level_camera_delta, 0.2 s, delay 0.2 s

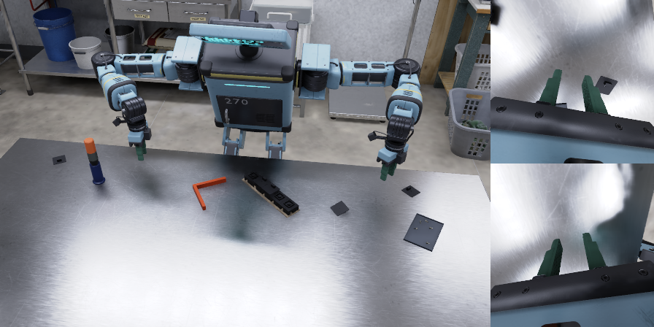R -400 1043 1404, 0 100 -1, 7 1 100, 34. L 513 1029 1262, 0 100 0, 77 0 63, 34. Base. Camera 1133, 0 61 79, 100 0 0

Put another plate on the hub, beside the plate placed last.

R420499558501532500500 L584527529500508500500 B500500500
